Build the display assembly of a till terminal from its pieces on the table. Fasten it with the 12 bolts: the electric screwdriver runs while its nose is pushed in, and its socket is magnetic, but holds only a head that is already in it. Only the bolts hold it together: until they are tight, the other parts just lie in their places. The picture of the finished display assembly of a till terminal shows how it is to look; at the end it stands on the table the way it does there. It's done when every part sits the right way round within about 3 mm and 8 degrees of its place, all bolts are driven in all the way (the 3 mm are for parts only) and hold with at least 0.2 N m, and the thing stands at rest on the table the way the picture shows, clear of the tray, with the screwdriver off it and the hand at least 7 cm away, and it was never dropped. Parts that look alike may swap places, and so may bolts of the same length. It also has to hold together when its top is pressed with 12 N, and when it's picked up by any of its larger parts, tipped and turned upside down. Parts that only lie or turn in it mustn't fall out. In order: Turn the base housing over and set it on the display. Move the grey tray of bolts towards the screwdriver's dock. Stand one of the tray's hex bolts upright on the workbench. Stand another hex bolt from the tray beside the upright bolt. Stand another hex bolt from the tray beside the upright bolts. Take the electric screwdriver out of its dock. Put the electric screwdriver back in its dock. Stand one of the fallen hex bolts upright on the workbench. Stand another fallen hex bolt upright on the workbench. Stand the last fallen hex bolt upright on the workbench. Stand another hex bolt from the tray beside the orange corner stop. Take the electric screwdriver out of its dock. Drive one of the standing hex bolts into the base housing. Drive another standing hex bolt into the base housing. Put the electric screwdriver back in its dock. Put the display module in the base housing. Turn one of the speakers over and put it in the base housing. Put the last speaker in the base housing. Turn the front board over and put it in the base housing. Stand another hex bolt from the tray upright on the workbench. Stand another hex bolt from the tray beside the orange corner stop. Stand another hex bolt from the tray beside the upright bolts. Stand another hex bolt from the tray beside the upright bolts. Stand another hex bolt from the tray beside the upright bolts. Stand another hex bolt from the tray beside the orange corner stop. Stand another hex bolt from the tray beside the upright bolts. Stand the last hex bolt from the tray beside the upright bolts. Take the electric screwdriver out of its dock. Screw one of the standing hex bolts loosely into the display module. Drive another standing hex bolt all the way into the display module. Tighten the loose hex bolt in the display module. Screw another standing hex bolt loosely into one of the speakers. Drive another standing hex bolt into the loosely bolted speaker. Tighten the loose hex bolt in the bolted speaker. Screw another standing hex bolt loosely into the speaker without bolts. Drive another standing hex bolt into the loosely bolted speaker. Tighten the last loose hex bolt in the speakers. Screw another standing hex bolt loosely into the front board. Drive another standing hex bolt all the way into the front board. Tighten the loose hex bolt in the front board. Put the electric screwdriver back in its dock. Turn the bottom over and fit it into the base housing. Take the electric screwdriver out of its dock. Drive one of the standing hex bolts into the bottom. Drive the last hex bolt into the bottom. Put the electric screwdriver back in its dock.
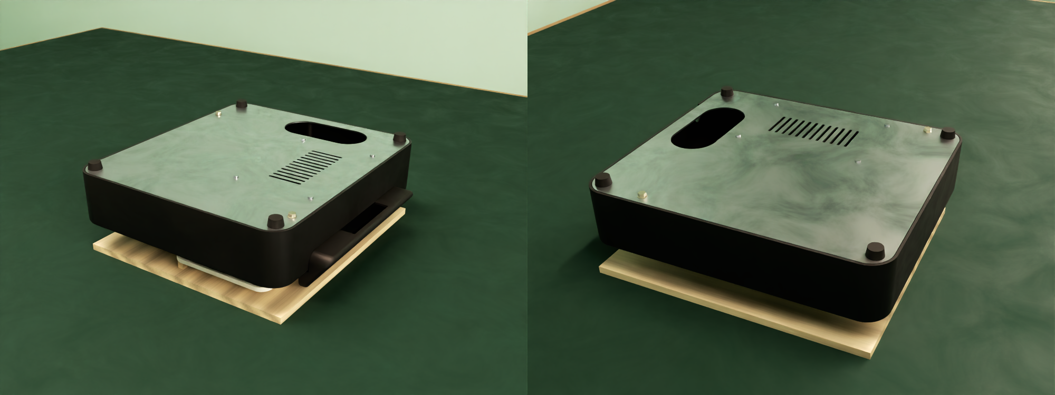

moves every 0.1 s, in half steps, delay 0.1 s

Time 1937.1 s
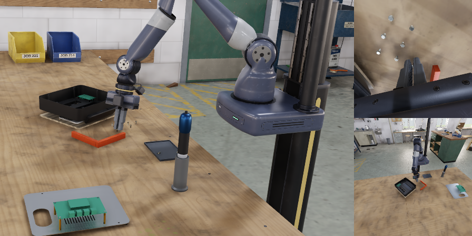C520 R459665670490597478592500461006e504533683

R500504502
R502504502
R502498500
hold
hold
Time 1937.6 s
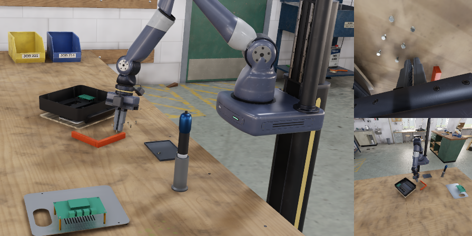C520 R459666670490597477592500461006e504534683

hold
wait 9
R500500502500500500505
hold
hold
R502498500
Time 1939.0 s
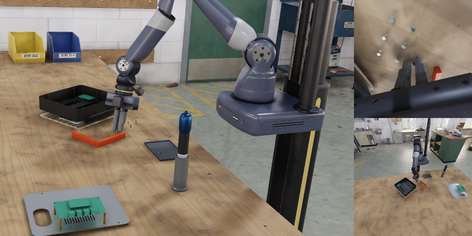C520 R458666670490597478592500461011e504534683

hold
hold
hold
hold
hold
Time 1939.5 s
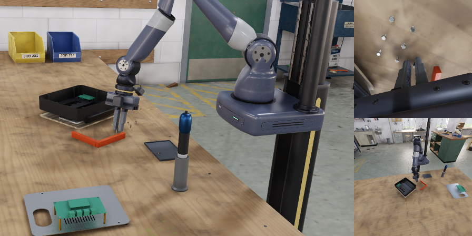C520 R459666670490597478592500461011e504534683

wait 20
R502496500
R502490500
R508482498500498500504
R516474492502496498500
R528470485506492494512
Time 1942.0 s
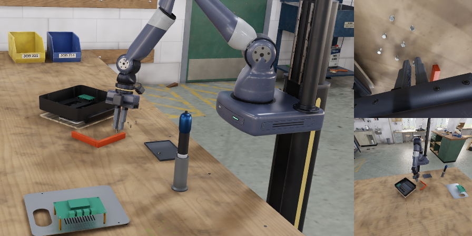C520 R459664670490597478592500461015e505532683

R543468475508486492500
R553470465512480492517
R559474457514478492500
R561476451516476492519
R563474454518474492500
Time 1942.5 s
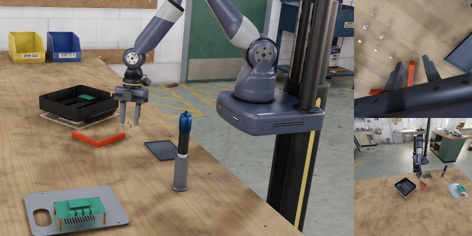C520 R471656661499599486597498475041e512524675

R563470456518472494519
R563470460518472496500
R563472460520472498519
R561472459520470502500
R559472457520468504519
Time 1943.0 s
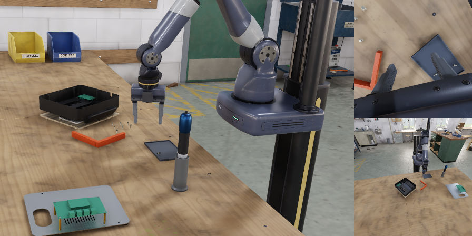C520 R488648649504600505600496500078e524516662

R557472455520466506500
R551476457518466506516
R545480461516470506500
R535486471512476506505
R522494483506484504500
